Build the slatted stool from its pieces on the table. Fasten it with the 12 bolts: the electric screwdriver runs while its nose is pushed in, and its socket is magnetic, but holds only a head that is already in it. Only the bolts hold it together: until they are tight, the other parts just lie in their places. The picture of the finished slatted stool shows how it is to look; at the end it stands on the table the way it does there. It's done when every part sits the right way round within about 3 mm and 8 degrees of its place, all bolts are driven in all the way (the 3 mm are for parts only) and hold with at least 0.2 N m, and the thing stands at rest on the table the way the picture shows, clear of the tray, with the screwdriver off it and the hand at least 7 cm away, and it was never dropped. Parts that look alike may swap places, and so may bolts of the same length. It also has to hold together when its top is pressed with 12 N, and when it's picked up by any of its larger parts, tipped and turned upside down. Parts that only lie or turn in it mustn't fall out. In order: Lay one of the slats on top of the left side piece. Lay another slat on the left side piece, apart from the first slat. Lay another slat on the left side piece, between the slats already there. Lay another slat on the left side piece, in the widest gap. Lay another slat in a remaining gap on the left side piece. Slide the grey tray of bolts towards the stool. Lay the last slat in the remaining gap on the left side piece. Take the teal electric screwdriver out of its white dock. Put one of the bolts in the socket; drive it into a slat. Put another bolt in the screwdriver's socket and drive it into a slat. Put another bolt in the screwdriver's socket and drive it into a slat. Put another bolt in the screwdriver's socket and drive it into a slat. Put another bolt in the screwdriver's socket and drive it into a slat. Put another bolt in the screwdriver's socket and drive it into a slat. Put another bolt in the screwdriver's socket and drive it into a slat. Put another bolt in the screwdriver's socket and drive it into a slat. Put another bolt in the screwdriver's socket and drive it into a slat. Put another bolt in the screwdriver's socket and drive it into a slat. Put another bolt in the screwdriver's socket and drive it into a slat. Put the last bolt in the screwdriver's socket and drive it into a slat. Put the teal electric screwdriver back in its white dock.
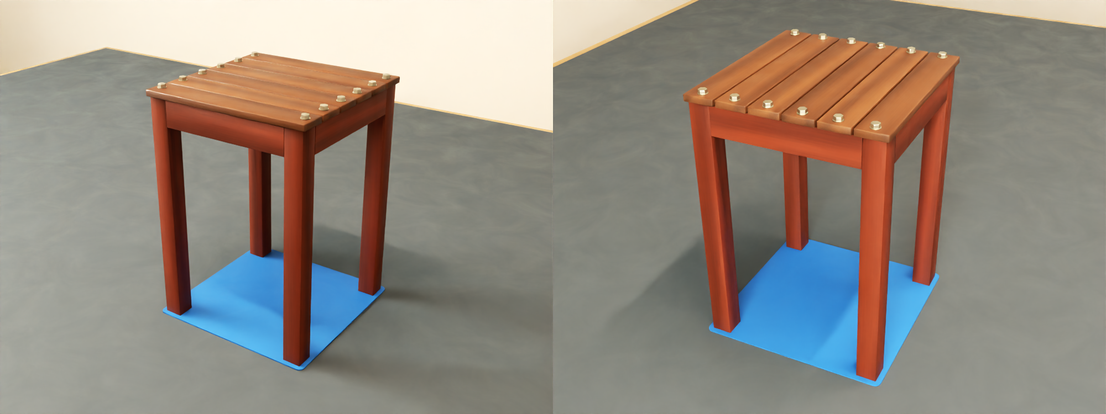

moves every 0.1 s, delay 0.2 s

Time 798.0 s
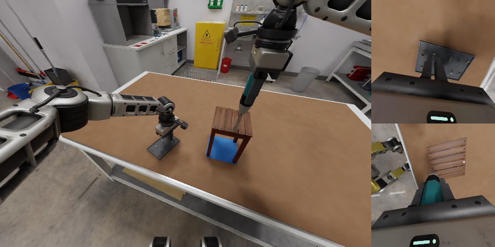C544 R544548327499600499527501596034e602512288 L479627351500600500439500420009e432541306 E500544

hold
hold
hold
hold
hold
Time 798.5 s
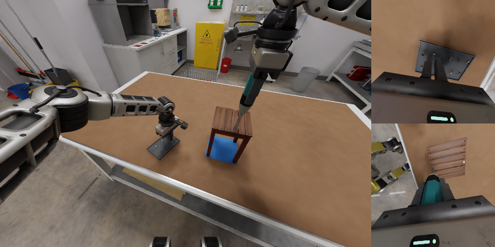C544 R544548327499600499527501596034e602512288 L479627351500600500439500420009e432541306 E500544

hold
hold
hold
hold
hold
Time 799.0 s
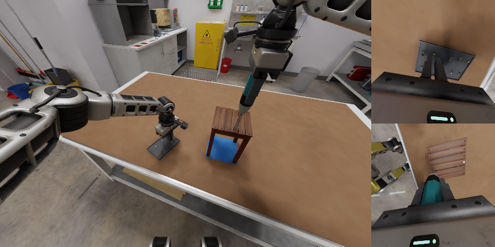C544 R544548327499600499527501596034e602512288 L479627351500600500439500420009e432541306 E500544

hold
hold
hold
hold
hold
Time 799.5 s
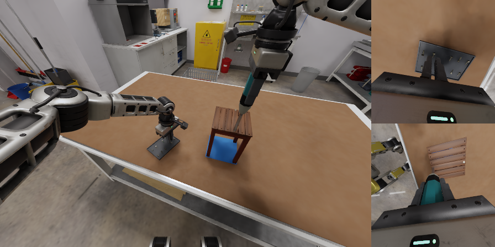C544 R544548327499600499527501596034e602512288 L479627351500600500439500420009e432541306 E500544

hold
hold
hold
hold
hold
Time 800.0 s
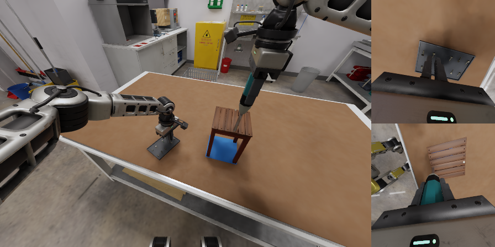C544 R544548327499600499527501596034e602512288 L479627351500600500439500420009e432541306 E500544

hold
hold
hold
hold
hold
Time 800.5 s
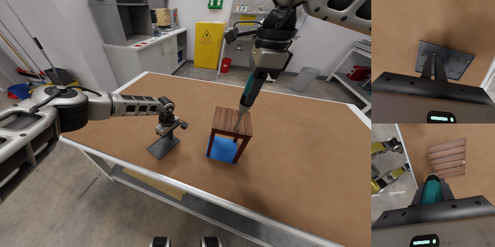C544 R544548327499600499527501596034e602512288 L479627351500600500439500420009e432541306 E500544

hold
hold
hold
hold
hold
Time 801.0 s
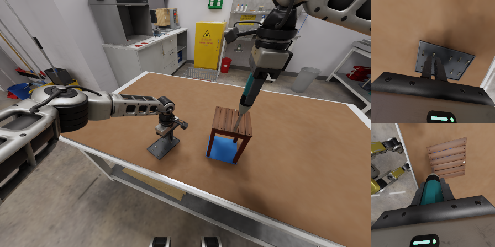C544 R544548327499600499527501596034e602512288 L479627351500600500439500420009e432541306 E500544

hold
hold
hold
hold
hold
